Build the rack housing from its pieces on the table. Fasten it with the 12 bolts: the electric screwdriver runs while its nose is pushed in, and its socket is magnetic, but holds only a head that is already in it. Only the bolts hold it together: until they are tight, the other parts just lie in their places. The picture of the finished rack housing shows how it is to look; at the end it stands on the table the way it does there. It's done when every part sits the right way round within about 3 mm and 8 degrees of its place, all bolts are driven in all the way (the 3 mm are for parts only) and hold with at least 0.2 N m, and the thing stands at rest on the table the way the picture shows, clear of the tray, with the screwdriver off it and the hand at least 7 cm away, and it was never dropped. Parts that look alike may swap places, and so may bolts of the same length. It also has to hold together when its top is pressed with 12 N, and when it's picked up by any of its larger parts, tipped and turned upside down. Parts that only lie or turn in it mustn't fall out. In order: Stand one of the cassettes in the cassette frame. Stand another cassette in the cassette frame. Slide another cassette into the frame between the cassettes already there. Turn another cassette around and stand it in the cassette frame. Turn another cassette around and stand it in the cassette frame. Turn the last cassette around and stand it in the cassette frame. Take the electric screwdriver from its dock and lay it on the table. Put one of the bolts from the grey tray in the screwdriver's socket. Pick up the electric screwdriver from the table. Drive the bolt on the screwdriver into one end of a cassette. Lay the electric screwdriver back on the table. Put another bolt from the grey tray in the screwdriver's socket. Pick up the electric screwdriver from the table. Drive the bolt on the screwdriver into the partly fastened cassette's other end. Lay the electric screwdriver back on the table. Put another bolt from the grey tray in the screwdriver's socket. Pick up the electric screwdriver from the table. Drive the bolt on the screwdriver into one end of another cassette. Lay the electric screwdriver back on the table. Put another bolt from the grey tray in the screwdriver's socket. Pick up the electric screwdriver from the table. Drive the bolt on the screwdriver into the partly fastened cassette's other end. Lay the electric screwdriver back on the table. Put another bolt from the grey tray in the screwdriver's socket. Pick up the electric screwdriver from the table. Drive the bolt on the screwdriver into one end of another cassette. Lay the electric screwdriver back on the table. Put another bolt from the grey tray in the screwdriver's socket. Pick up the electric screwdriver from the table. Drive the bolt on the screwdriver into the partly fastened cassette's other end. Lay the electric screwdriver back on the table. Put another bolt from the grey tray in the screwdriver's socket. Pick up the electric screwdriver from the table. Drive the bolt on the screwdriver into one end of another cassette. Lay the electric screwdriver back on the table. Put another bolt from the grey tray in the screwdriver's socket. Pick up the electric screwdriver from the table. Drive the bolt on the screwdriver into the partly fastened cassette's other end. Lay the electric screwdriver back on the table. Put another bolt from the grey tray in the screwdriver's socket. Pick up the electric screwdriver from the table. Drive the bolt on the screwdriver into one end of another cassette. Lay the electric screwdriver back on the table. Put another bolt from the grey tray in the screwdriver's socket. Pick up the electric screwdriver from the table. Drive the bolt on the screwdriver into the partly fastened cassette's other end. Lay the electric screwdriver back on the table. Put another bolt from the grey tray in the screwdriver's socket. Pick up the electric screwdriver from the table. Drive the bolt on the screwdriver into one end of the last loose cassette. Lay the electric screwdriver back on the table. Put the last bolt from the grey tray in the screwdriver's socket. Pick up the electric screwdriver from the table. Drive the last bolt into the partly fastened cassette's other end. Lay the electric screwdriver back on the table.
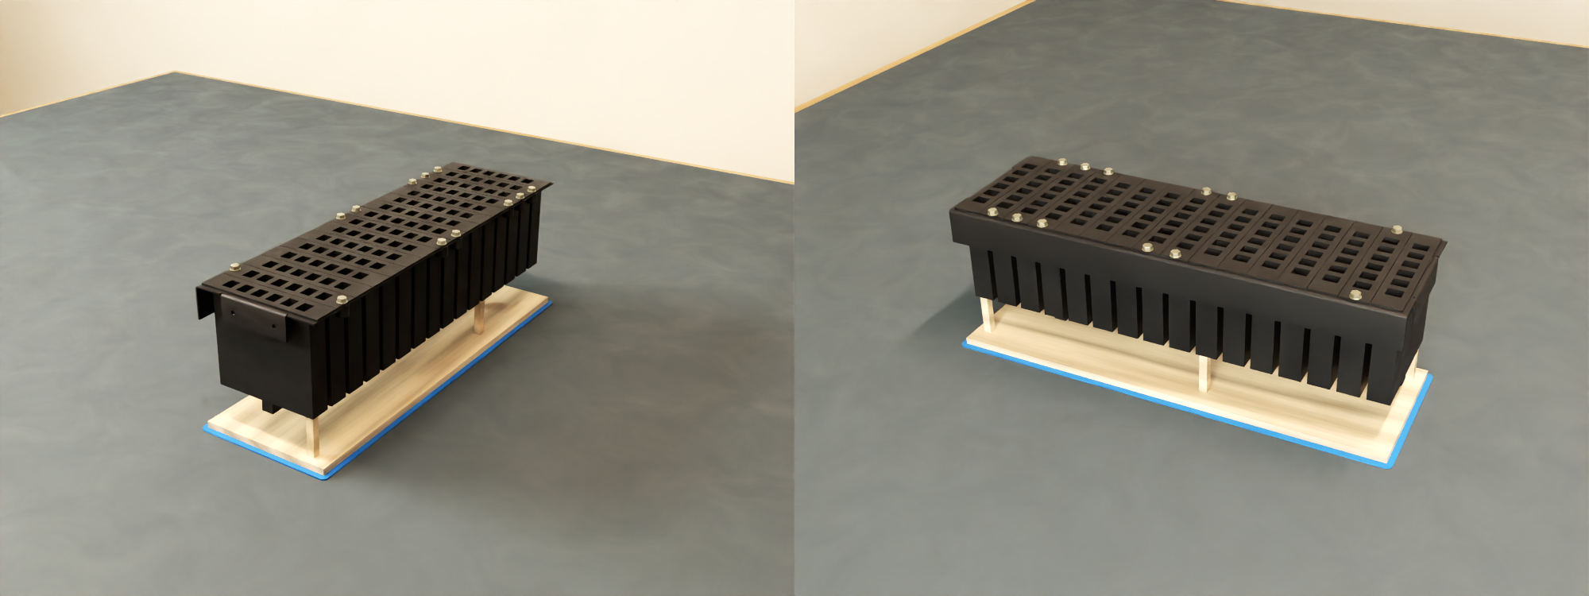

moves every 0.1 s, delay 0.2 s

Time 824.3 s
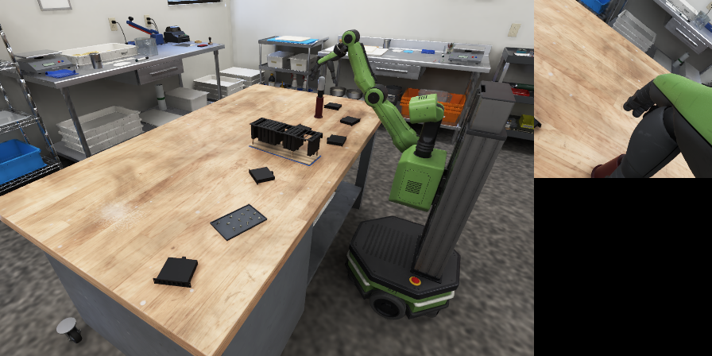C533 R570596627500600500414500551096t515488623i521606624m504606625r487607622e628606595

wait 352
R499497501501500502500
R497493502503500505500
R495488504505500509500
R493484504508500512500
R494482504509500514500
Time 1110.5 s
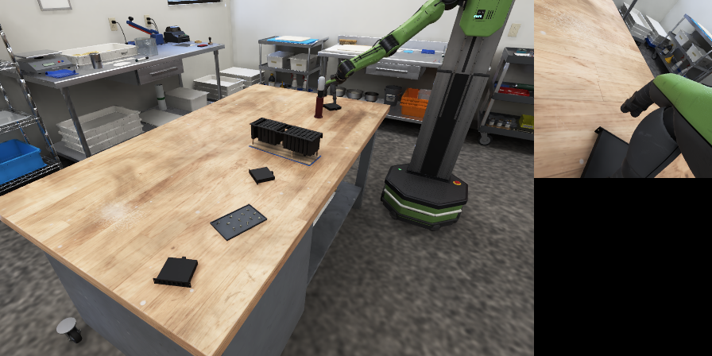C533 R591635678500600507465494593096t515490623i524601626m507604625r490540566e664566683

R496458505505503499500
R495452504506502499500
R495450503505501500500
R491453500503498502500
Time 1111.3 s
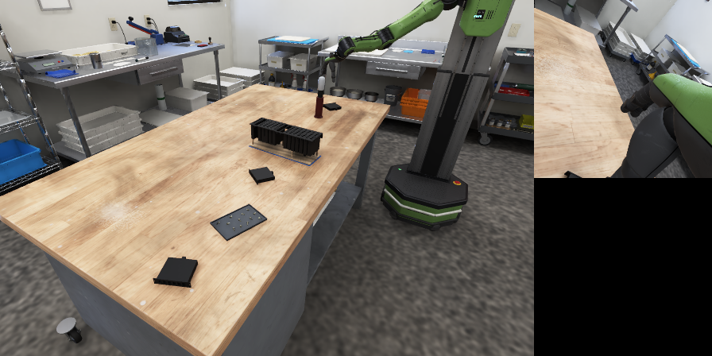C533 R586602680498599517465484592096t515490623i524601626m507604625r490540566e657557690

R485456503503492508500
R487455509505493508500
R488454514507494508500
R490454518509495507500
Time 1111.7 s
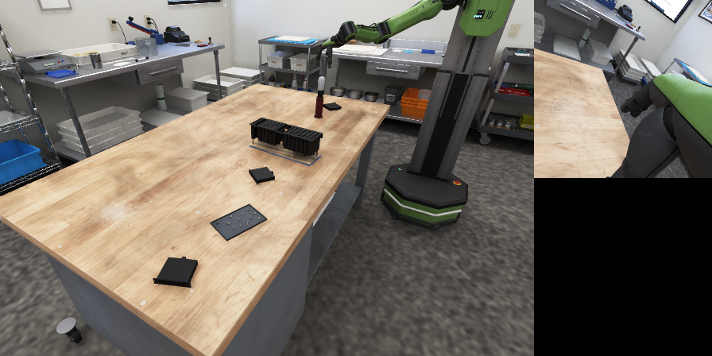C533 R577583680484597518456476587096t515490623i524602626m507604625r490540566e654551696

R492457519510495506500
R497474519511496504500
R503498521512498500500
R505518523511500497500
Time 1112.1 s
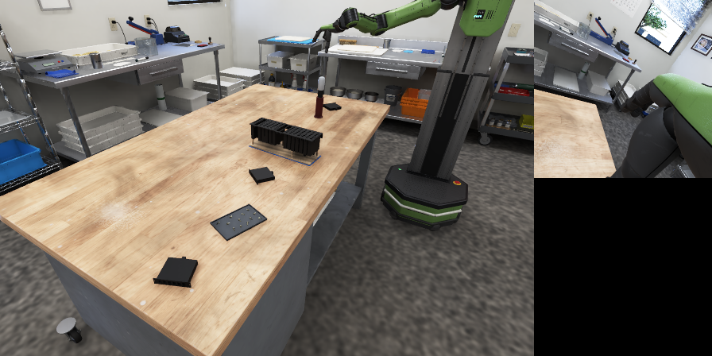C533 R572563688472592528452461579096t515490623i524602626m507604625r490540566e652541704

R502529525507502497500
R499535519
R498536509499499499500
R499530502498497499500
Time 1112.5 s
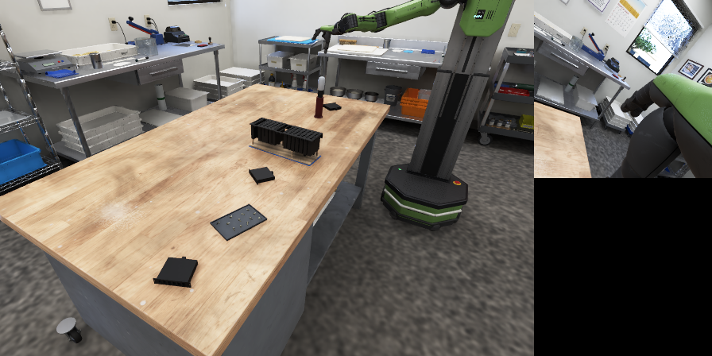C533 R573568698473587542451451572096t515490623i524602626m507605625r490540566e653540710

R500521499499497499500
R500511499499498499500
R501505499
hold
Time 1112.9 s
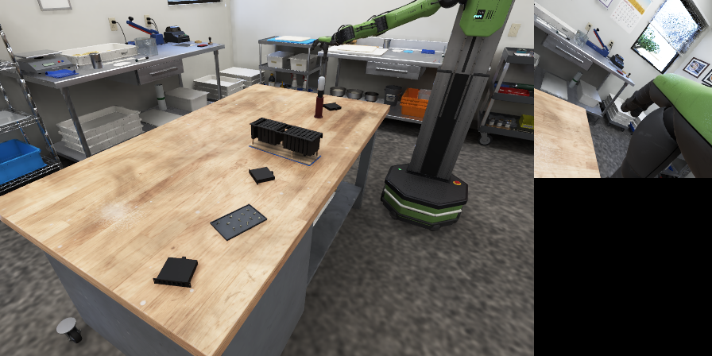C533 R573580700474588540448452571096t515490623i524602626m507605625r490540566e656544711

hold
hold
B501500500
B510500500
B525500500
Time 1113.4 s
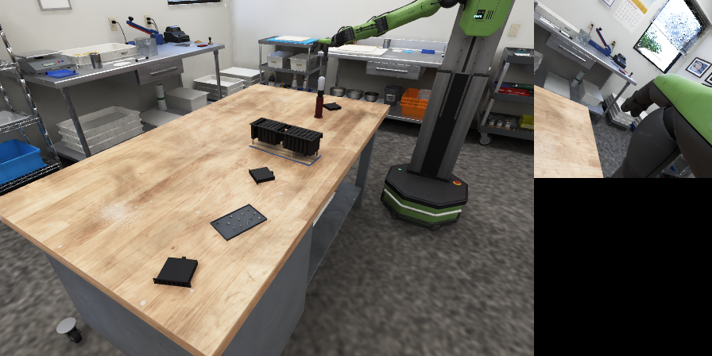C533 R573582700474588539448453571096t515490623i524602625m507605625r490540566e656545711

B540500500
B550500500
B554500499
R500500500 B552500499
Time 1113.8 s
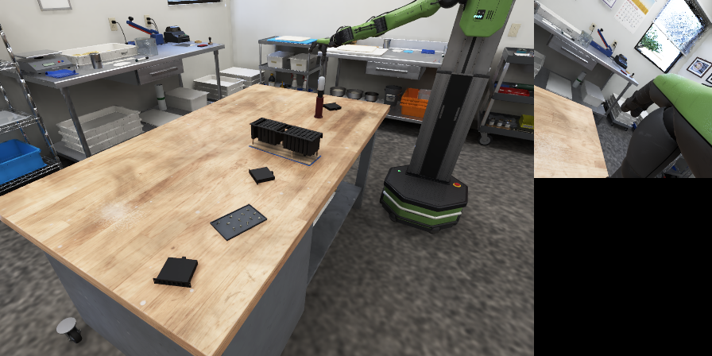C533 R568581693474588539448453571096t515490623i524602625m507605625r490540566e651545703

R501499503 B543500499
B530500500
R502498502 B514500500
hold
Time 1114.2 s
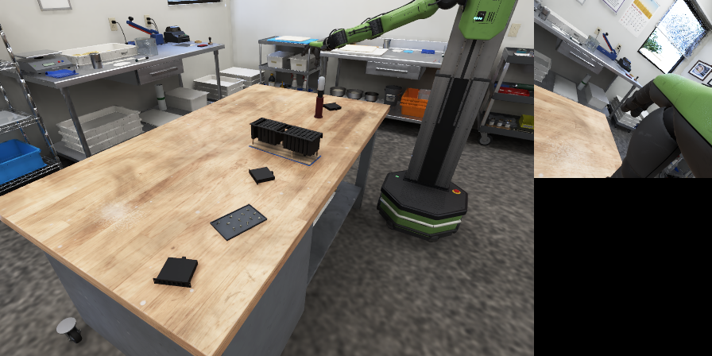C533 R557582673474588540448453571096t515490623i524602625m507605625r490540566e640545684

hold
hold
hold
hold
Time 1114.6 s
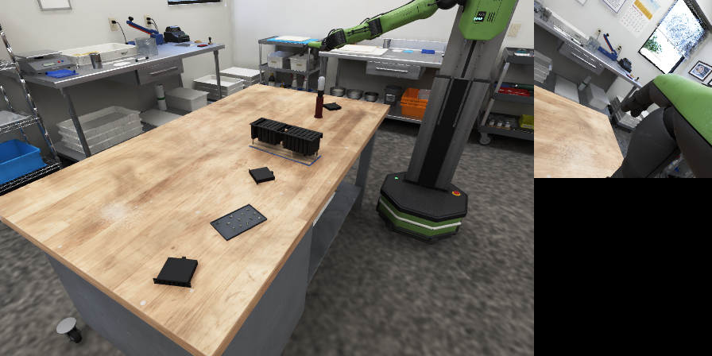C533 R555581671474588539448453571096t515490623i524602625m507605625r490540566e638545681

hold
hold
hold
hold
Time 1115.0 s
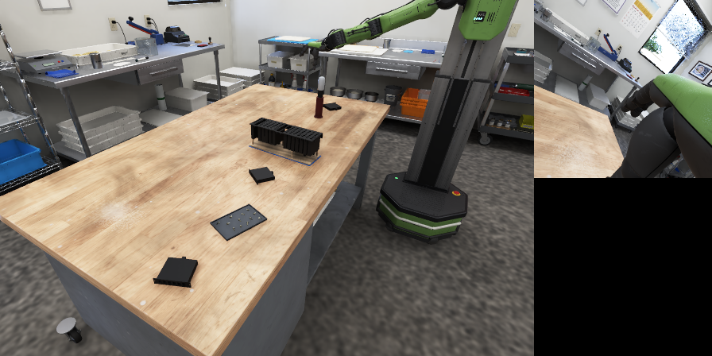C533 R555582670474588540448453571096t515490623i524603625m507605625r490540566e638545681

hold
hold
hold
hold
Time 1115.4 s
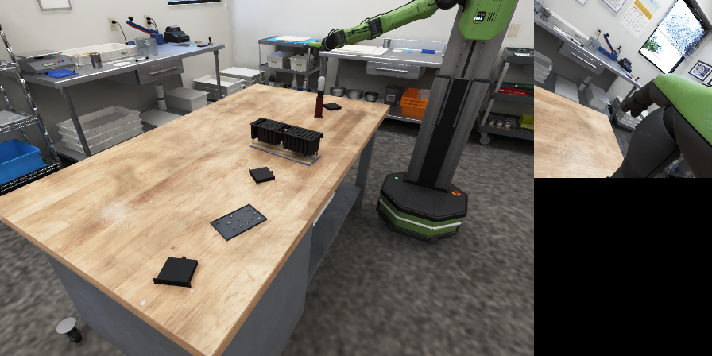C533 R555582670474588539448453571096t515490623i524603625m507605625r490540566e638545681

hold
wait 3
R500499500
R500494500
R500486500e500486500
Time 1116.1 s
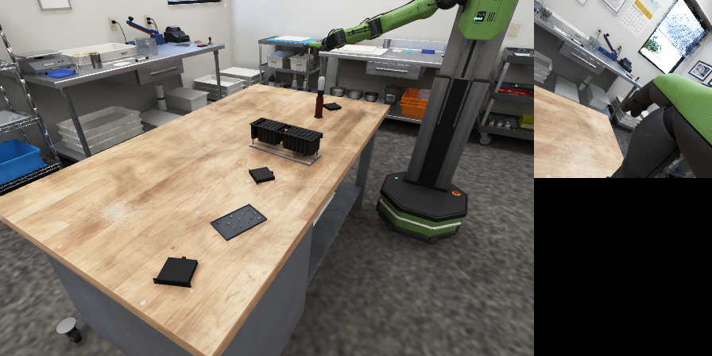C533 R555582670474588539448453571096t515490623i524603625m507605625r490540566e638545681

R501480500e500480500
R501479500e500479500
R501482500
R501490500
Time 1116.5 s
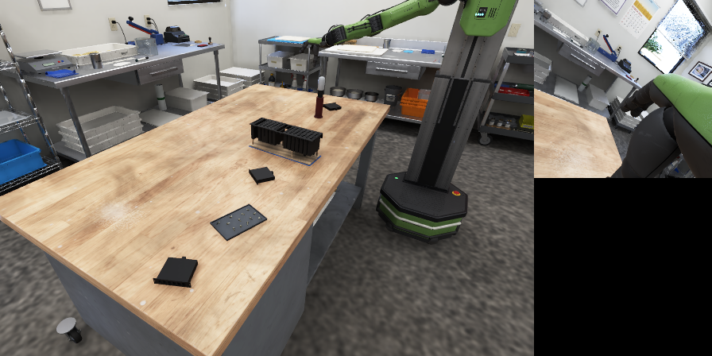C533 R555576670474588539448453571096t515490623i524603625m507605625r490540566e638540681

hold
hold
hold
R500499500
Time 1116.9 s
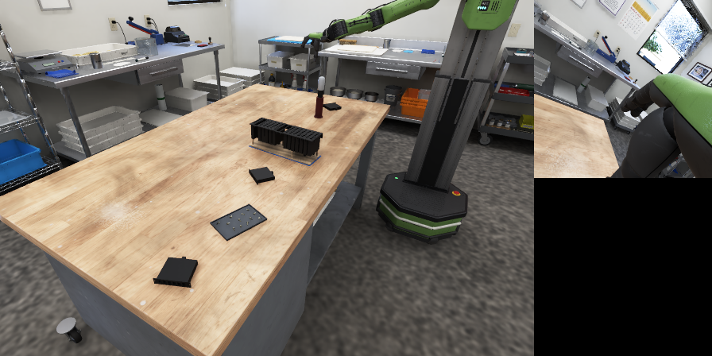C533 R555572670474588539448453571096t515490623i524603625m507605625r490540566e638535681

hold
R500500500
R496505501500497500500
R492511502501492501500
R489517503501488501500
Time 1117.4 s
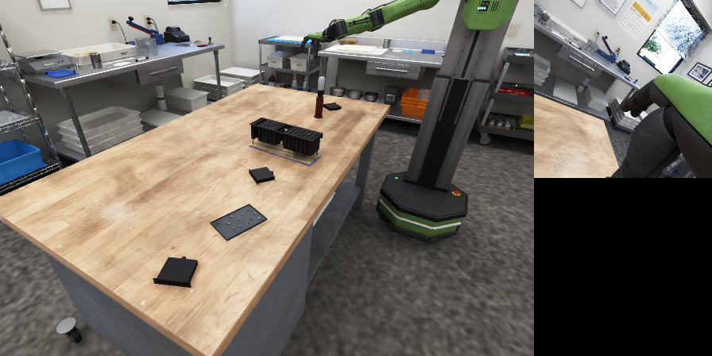C533 R555572670474588539448453571096t515490623i524603625m507605625r490540566e638535681

R486521503501485501500
R487524502501483501500
R490525501500482500500
R492525501500483499500
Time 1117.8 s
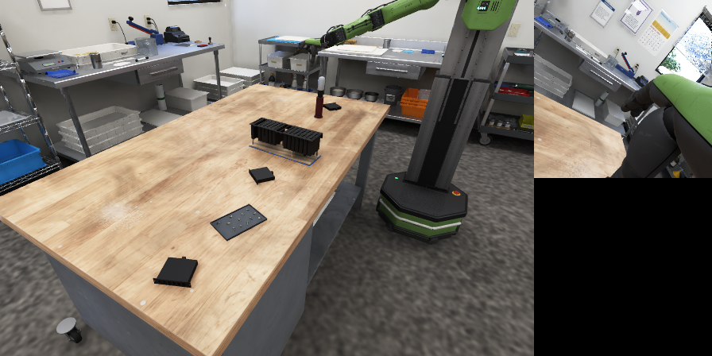C533 R549580672466587535436451559096t515490623i524603625m507605625r490540566e640535684

R494524501500483498500
R497524501499483498500
R500524501499484497500
R504525501499484496500
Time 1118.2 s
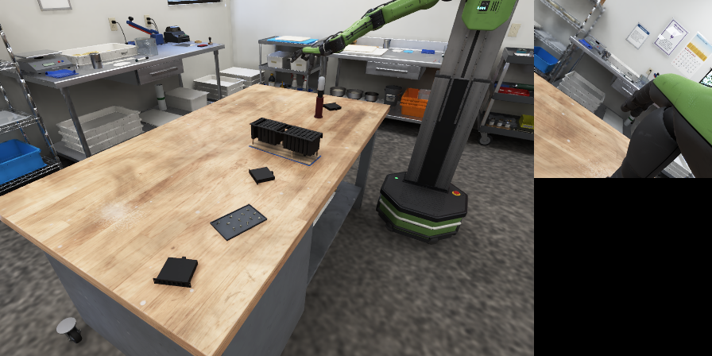C533 R546590672460588526422453540096t515490623i524603625m507605625r490540566e642535690

R507525501498484495500
R510524502498485495500
R512523503498485494500
R515523505497485493500
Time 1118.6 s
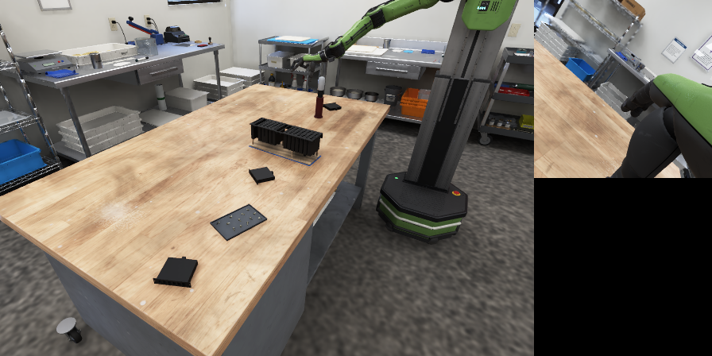C533 R548601672461591514411459521096t515490623i524603625m507605625r490540566e645533694

R517523507497486492500
R520521507497486492500
R523519506497487491500
R525518507497487490500
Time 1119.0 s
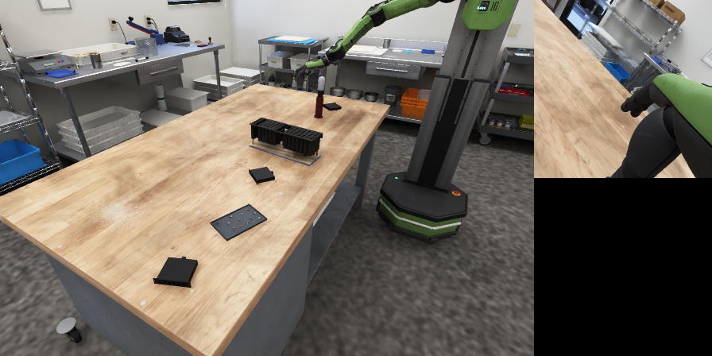C533 R555611674469595503405469502096t515490623i524603625m507605625r490540566e647531699

R526518508497487490500
R526515509497488490500
R528513510496489489500
R530512511496489488500
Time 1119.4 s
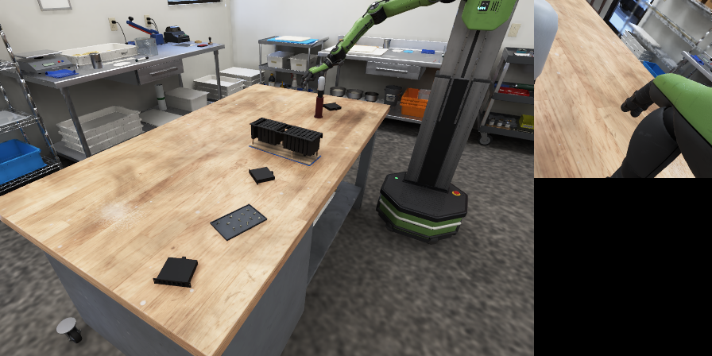C533 R566620676483598494403482484096t515490623i524603625m507605625r490540566e648528703

R533511512496489488500
R534509513497490488500
R533506514497491488500
R529502513497492488500
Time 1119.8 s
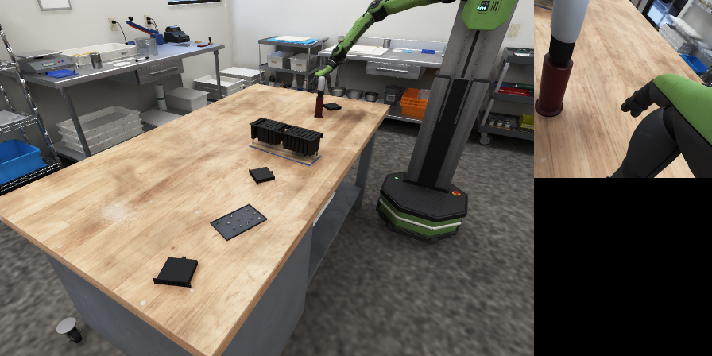C533 R580625681502599486405497469096t515490623i524603625m507605625r490540566e650525706

R525500511497493490500
R519499508498495492500
R513499505499497494500
R507499502
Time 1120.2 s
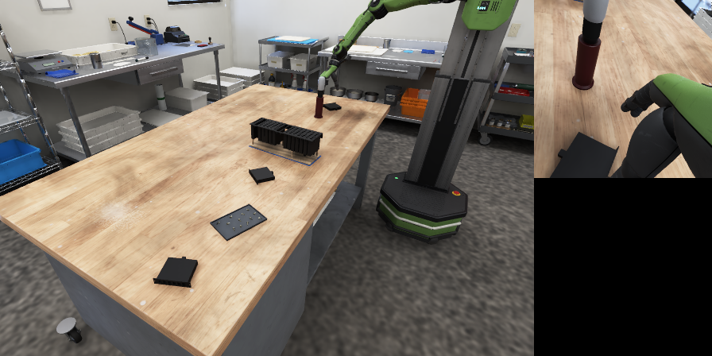C533 R593626686519597483410510458096t515490623i524603625m507605625r490540566e650522708

hold
hold
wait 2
R500502500
R500508500e500510500
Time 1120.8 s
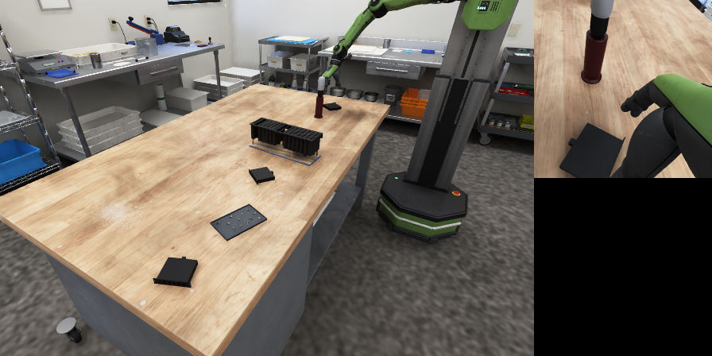C533 R595626686523596483411513456096t515490623i524603625m507605625r490540566e650521708

R500516500e500517500
R500521500e500522500
R499521500e500522500
R499515500
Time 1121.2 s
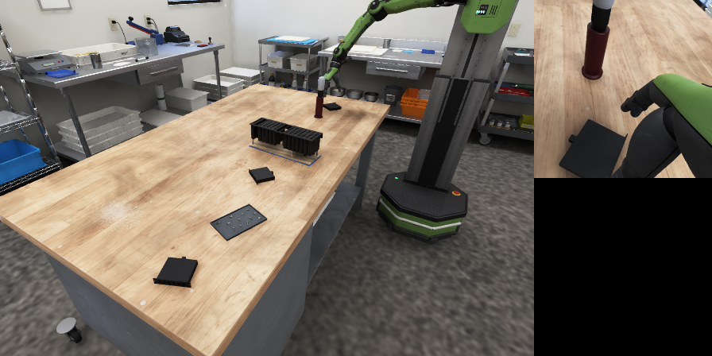C533 R596631686523596483411513456096t515490623i524603625m507605625r490540566e650524708

R500506499
hold
hold
hold
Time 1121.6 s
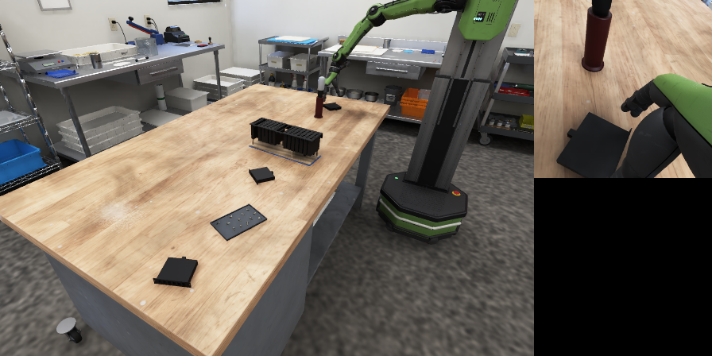C533 R595636686523596483411513456096t515490623i524603625m507605625r490540566e650531708

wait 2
Ri499502499m499497500
Ri497502499m498480497
Rt500499500i494503499m498453482
Rt500498500i493504498m500446458
